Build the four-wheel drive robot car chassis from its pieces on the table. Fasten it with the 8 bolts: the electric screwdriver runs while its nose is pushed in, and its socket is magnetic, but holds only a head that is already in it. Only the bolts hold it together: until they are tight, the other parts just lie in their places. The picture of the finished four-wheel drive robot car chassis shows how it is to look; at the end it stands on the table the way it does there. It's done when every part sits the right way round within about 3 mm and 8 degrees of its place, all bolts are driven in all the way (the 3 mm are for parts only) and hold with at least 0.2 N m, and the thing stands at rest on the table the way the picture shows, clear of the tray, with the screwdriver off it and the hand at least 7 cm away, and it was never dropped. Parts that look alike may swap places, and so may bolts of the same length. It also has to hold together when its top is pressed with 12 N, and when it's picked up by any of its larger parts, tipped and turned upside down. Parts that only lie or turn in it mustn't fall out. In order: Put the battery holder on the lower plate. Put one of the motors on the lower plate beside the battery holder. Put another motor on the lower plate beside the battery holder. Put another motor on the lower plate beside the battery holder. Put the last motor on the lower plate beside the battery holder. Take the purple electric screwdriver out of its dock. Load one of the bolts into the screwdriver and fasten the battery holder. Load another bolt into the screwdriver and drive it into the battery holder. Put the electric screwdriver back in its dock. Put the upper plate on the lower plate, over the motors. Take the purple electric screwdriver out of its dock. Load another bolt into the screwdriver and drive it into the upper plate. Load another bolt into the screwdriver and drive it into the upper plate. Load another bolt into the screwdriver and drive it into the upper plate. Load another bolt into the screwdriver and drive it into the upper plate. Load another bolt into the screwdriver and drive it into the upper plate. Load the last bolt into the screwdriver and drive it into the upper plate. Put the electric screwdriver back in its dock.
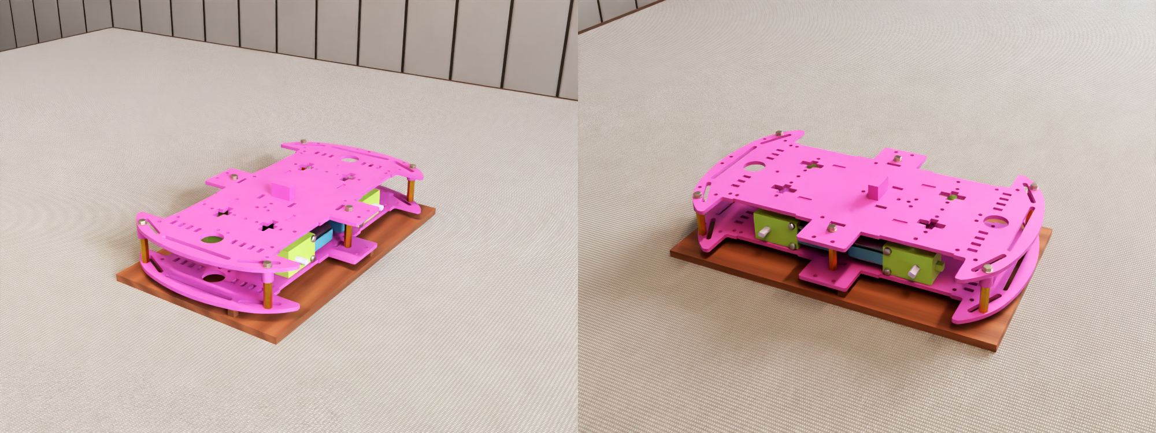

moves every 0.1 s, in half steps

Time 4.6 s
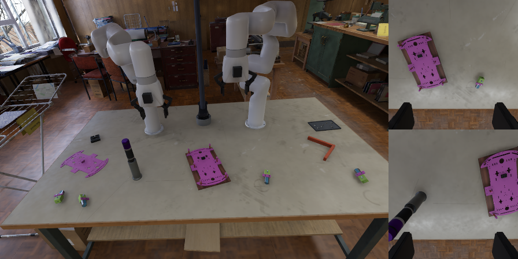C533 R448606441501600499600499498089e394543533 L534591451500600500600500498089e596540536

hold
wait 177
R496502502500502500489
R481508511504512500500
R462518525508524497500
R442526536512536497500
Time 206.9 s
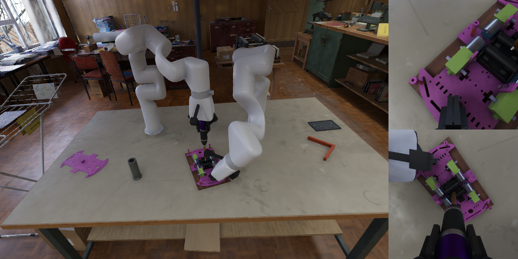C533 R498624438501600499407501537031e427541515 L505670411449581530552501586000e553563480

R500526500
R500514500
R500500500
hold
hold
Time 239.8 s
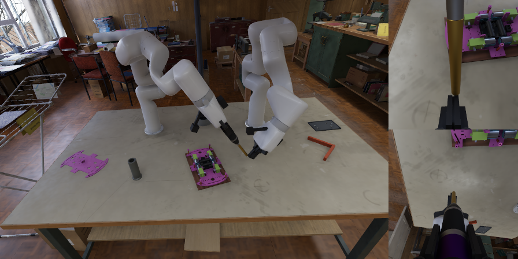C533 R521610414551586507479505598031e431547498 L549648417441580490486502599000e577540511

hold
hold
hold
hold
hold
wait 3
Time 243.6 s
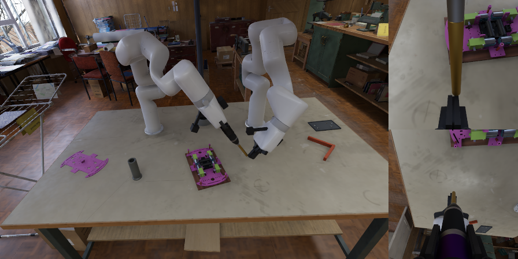C533 R521610414551586507481503598031e431547497 L549648417441580490486502599000e577541511

hold
hold
hold
hold
hold
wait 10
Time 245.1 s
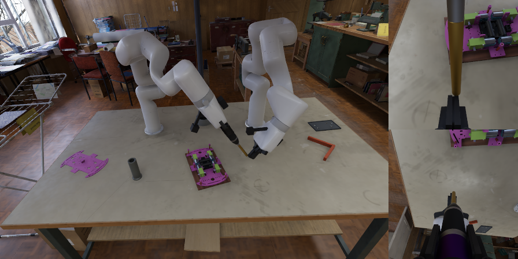C533 R521610414551586507481503598031e431547497 L549648417441580490486502599000e577541511

hold
hold
hold
hold
hold
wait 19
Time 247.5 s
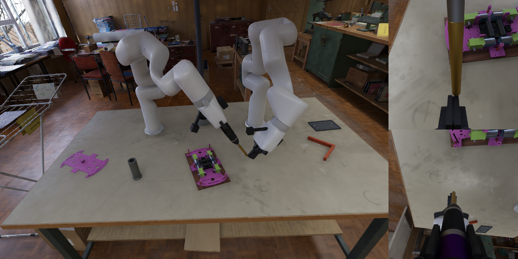C533 R521610414551586507481503598031e431547497 L549648417441580490486502599000e577541511

hold
hold
hold
hold
hold
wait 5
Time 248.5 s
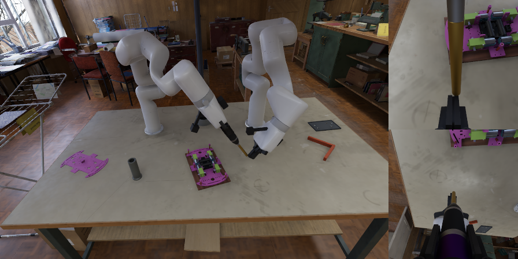C533 R521610414551586507481503598031e431547497 L549648417441580490486502599000e577541511

hold
hold
hold
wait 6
L500500500500500500514
L504494500500500500513
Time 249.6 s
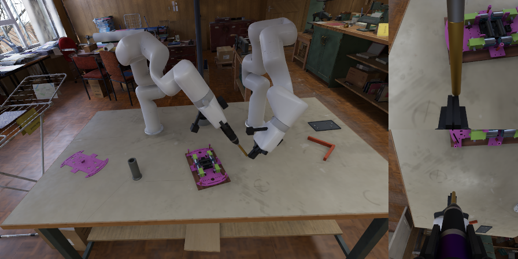C533 R521610414551586507481503598031e431547497 L549648417441580490486502599000e577541511

R500496500 L508486501
R494488500 L516478501
R488478499 L518474503
R486474495 L514478501
R486476495
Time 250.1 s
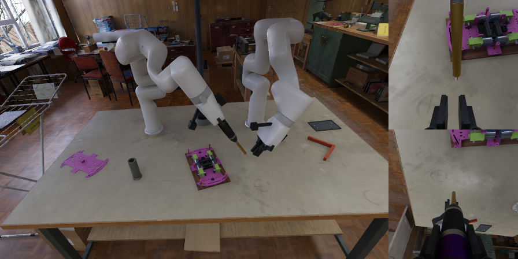C533 R519606413551586507481503598031e430547498 L553643417442580490486502599013e585540514

R492486499
hold
R500500502
L500500500
hold
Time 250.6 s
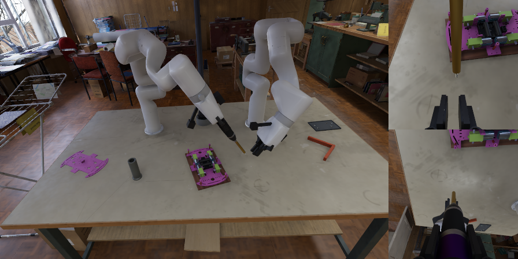C533 R518605413551586507481503598031e430547499 L552643417442581490486502599013e585540514

hold
hold
hold
hold
hold
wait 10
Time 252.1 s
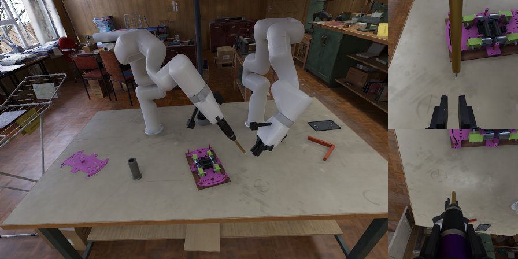C533 R518605413551586507481503598031e430547499 L552643417441580490486502599013e585540514

hold
hold
hold
hold
hold
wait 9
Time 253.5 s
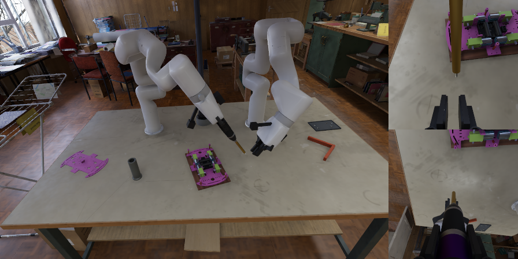C533 R518605413551586507481503598031e430547499 L552643417441580490486502599013e585540514

hold
hold
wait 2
L500500500500500500487
R494500504496490502500 L486506499500502502500
R485504513493480508500 L468516494500506504500
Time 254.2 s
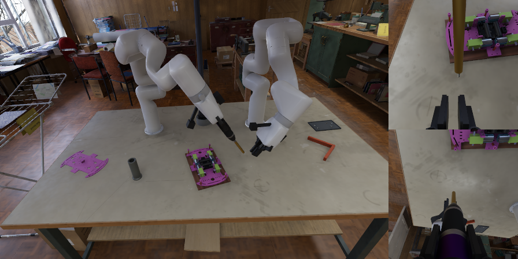C533 R518605414550586507478504598031e430547499 L552643417441580490487502599011e583540514

R475506522489468515500 L443524492501510508500
R470508528485456519500 L429528489501514510500
R468512530483450521500 L429528491501514510500
R466512530481448523500 L435524492499512510500
R468512530481450523500 L451518491499508508500
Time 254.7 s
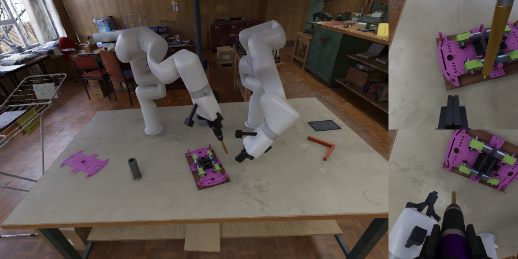C533 R510609421528596510438510578031e430546501 L534650415434575498498501600000e565544504

R468512530481450523500 L457512491501508508500e463518478
R466514532483450523500 L453514491501508508500
R468514532483450523500 L443516490501510508500
R472524528483454521500 L443518492501510508500
R479538521487462517500 L457514491498508506500
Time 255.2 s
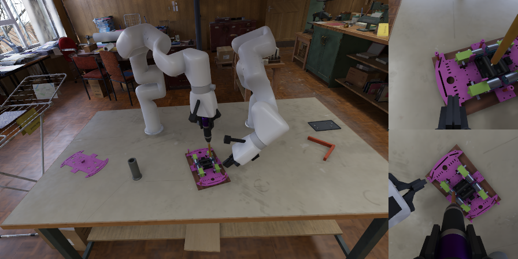C533 R502614429505600501410504543031e430543508 L520654412429570504507501600000e555550497

R485550513493476510500 L461516490498508506500
R492554505 L451518493501510508500
R498550500 L437522492501510510500e468534472
R500544502500500500500 L425522489499514512500
R500524502 L429532493501514510500
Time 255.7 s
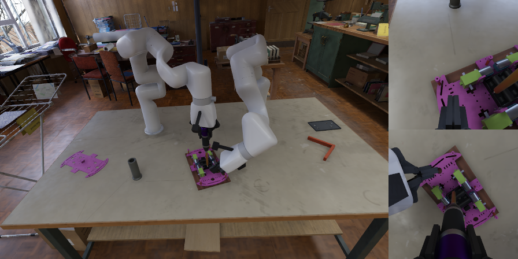C533 R500627430502600499407502536031e430543509 L504660410425565513518502598000e548558491

L447546491501510508500
L473548492
L488544497
L500526498
L502512500
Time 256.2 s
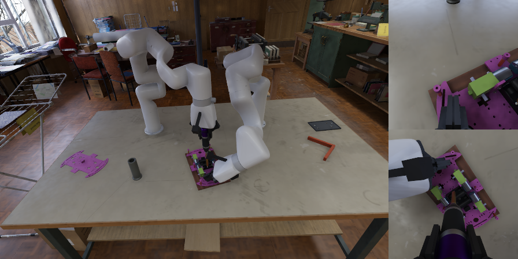C533 R500628430502600499407502536031e430543509 L499670409423562515521502598000e544566484

hold
L502500500500500500500
L500500500
hold
hold
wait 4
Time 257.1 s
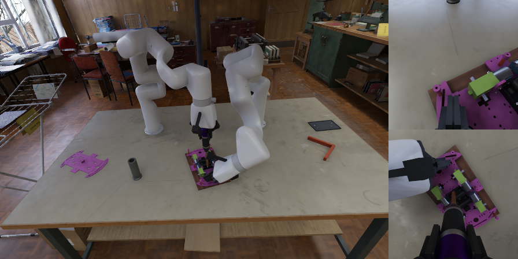C533 R500628430502600499407502536031e430543509 L499670409423562515521502598000e544566484

hold
hold
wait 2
R500500500
R498504500
R498508502
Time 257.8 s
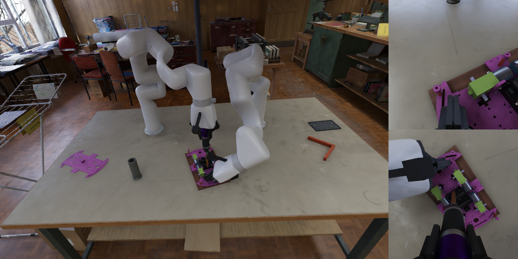C533 R500628430502600499407502536031e430543509 L499670409423562515521502598000e544566484

R498508502
R500504502
hold
hold
R500498500
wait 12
R500500500
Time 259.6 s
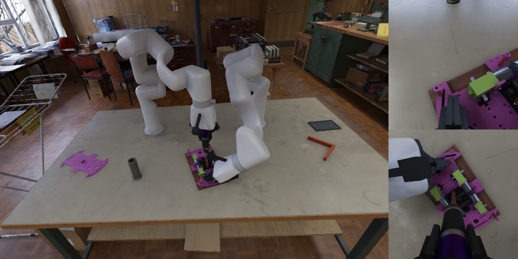C533 R500630431502600499407502536031e430543509 L499670409423562515521502598000e544566484

R500504500
R500506500
R500506500
R500506500
R500508500
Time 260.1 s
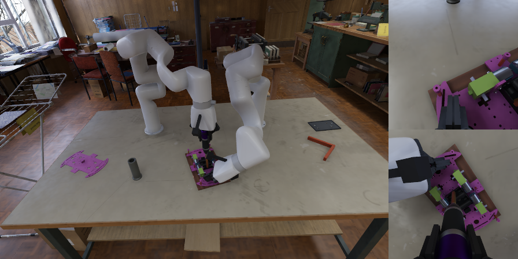C533 R500631430502600499407502536031e430543508 L499670409423562515521502598000e544566484

R500510502
hold
R498510502
hold
R498510500
hold
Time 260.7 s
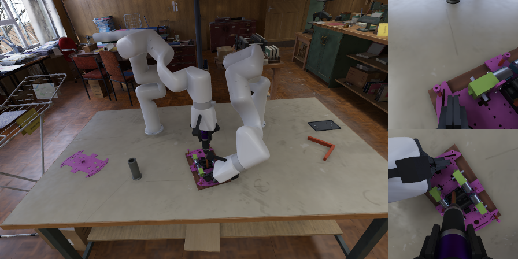C533 R500631431502600499407502536031e430543508 L499670409423562515521502598000e544566484

hold
R500510502500500500500
hold
R498510502
R498510502
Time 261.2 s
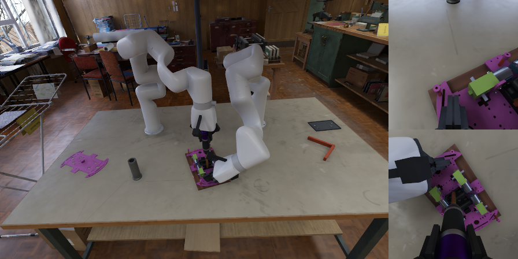C533 R500631430501600500407501536031e430543508 L499670409423562515521502598000e544566484

hold
hold
R498512502
hold
hold
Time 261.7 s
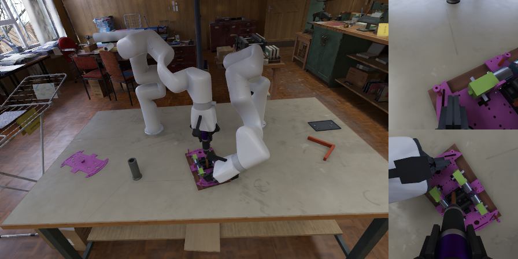C533 R500632430501600499407501536031e430543508 L499670409423562515521502598000e544566484

hold
hold
hold
hold
hold
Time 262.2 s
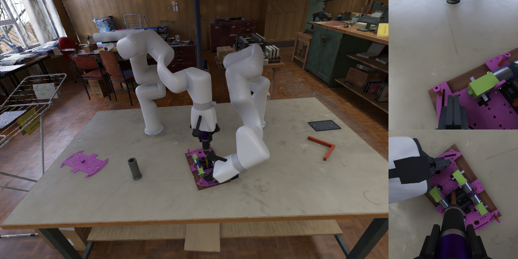C533 R500632430501600499407502536031e430543508 L499670409423562515521502598000e544566484

R498510502
R498512502
hold
hold
hold
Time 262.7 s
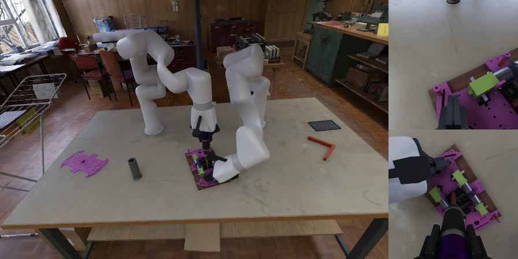C533 R500632430501600499407502536031e430543507 L499670409423562515521502598000e544566484

hold
hold
hold
R498510502
hold
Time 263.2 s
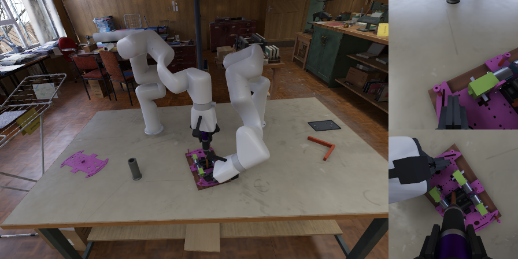C533 R500632430501600499407502536031e430543507 L499670409423562515521502598000e544566484

R498512502
hold
hold
hold
hold
hold
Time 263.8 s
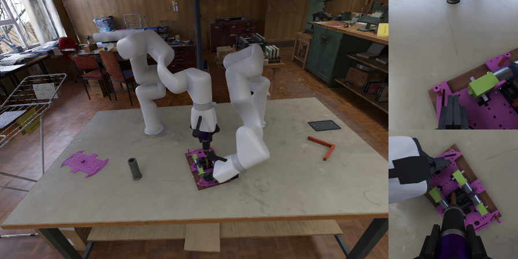C533 R500632430501600499407502536031e430543507 L499670409423562515521502598000e544566484

Re506500504
hold
hold
hold
hold
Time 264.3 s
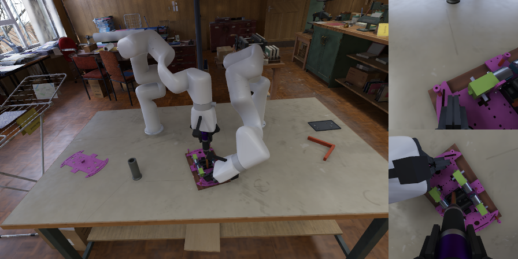C533 R500632430501600499407501536031e431543508 L499670409423562515521502598000e544566484

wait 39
L502504500
L502508502
L502512502
R498510502 L500510500e492510499
R498502500 L500508498
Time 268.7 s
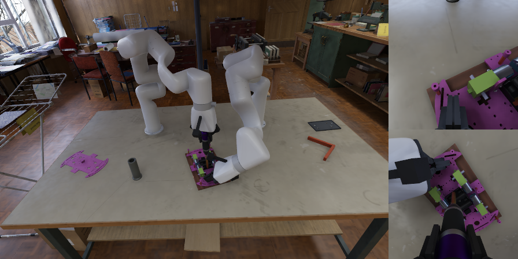C533 R500632430501600499407502536031e431543508 L499671409423562515521502598000e543567484

R496492500
R496484500
R498472500
R502450500
R504432502 L500506500
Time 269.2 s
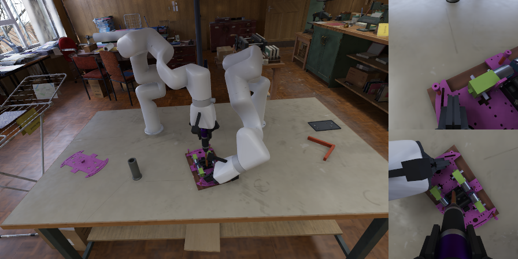C533 R500627431502600500407501536031e430543510 L499671409423562515521502598000e543567484

R494420502 L502486500
R478424501 L502462500
R448444497 L502432498
R422464495 L504420502500498498540
R402482496 L535426508500488496540
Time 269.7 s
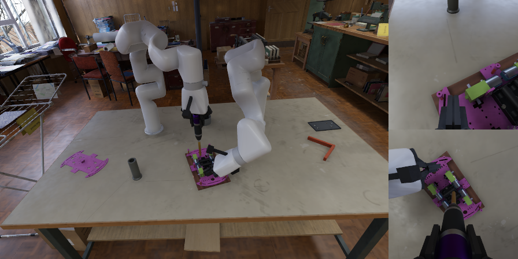C533 R490611431501600499407502536031e427540517 L500659409423563514520502598000e547560488

R400486496 L565444512501478492540e538444554
R402486498 L589466516503472490540
R395486495 L591468518501470490540
R398488497 L601474518501468488540
R400490498 L597472518501470486537
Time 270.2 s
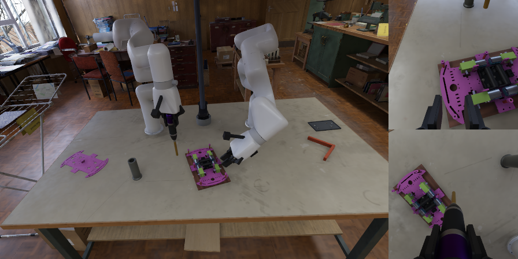C533 R464607430502600499407502536031e421539528 L522648413427569496496501600032e561546502

R398490499 L602472521503468486500
R398486497 L604472521503468488500
R402486498 L598476522501470488500
R402482498 L589474518501472488500
R400484498 L567478514501478490500
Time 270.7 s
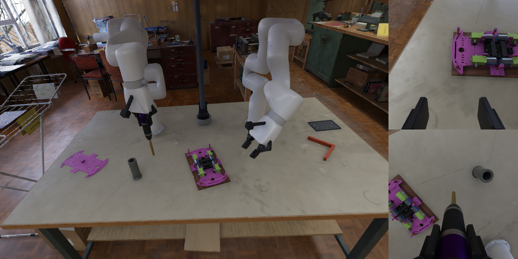C533 R439605429501600499407502536031e418539535 L545642418437575480470501595060e593540519

R398490499502502500500 L545484507499484492500
R402496498 L522492505
R416498495
R445510494
R474522494
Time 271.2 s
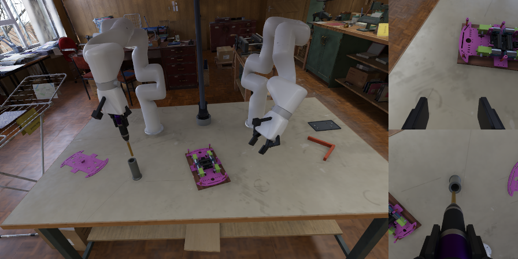C533 R414604428502600500407502537031e417539535 L554639420443578475461502592060e599540525

R498520498
L500500500
hold
R502498500
hold
R500500500
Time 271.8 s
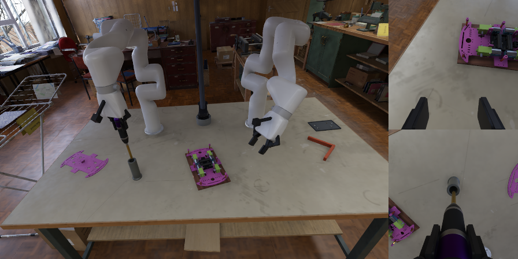C533 R413607428501600500407501537031e417539534 L554640420443578475462502592060e599540524

hold
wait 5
R500500500
R502510496498498500500
R502524496
R500540498
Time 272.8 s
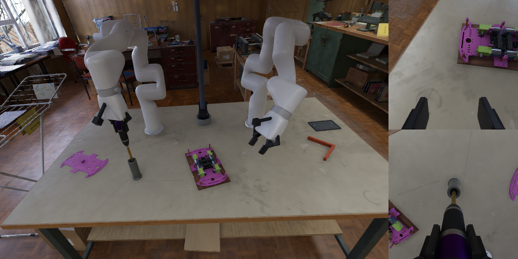C533 R413611428501600499407501536031e417539534 L554639420443578475462502592060e599540524

R498550500
R500558502
R502562502
R502562502
R500554502
